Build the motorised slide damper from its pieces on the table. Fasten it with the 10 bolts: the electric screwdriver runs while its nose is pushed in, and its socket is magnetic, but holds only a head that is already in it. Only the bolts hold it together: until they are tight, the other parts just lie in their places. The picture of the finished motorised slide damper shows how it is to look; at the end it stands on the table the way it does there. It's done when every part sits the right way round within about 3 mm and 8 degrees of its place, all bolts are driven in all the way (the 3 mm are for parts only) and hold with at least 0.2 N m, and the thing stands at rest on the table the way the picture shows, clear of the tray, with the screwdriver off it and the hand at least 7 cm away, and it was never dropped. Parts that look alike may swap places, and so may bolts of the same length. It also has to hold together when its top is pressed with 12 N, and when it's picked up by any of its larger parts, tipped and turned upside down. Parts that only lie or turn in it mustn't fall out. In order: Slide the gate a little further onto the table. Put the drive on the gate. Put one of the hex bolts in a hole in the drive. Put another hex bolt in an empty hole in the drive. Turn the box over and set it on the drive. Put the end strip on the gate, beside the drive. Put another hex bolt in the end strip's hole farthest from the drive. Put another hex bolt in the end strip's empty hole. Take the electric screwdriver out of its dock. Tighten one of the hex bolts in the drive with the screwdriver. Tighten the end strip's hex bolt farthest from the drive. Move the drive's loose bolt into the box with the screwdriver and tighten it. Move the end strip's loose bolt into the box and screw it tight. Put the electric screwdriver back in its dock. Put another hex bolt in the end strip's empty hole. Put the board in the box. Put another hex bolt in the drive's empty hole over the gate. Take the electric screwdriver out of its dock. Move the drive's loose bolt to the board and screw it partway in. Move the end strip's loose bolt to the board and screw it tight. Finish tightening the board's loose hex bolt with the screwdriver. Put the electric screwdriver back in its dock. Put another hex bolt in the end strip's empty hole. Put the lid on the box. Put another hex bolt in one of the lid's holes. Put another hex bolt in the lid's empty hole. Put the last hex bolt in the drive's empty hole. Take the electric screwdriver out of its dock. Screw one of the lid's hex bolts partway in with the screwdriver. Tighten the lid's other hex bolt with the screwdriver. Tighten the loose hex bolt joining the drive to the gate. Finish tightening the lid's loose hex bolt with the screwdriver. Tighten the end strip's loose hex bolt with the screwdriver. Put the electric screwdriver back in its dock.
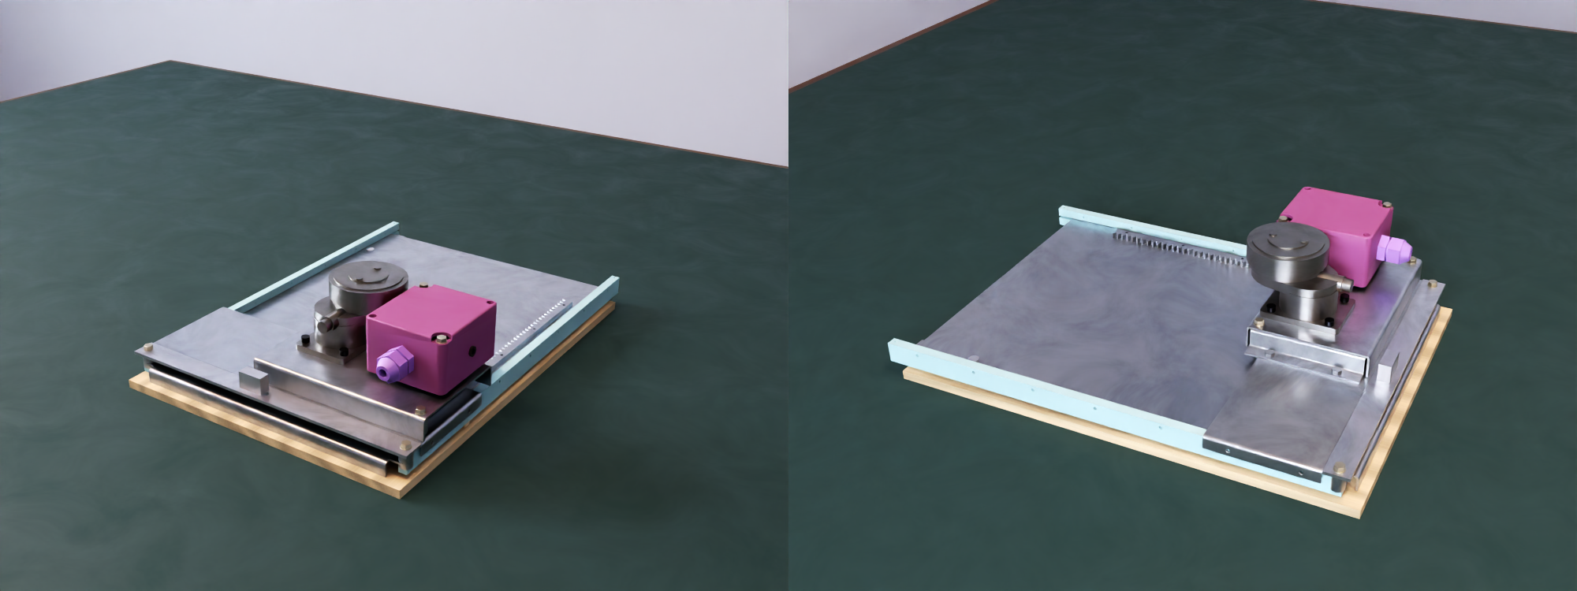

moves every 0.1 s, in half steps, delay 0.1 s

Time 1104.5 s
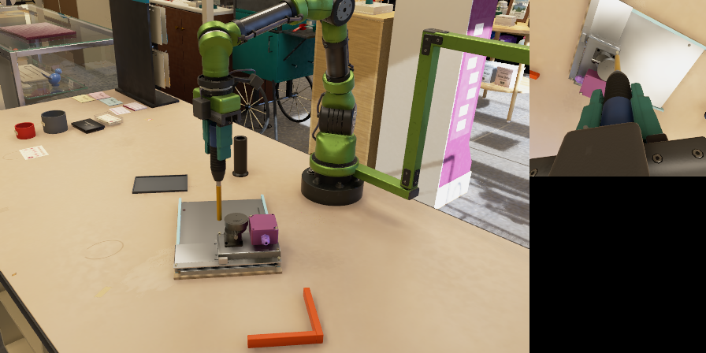C525 R477604494500600501433500574032e536535543

R498530501
R500520500
R502512499
R501508502
hold
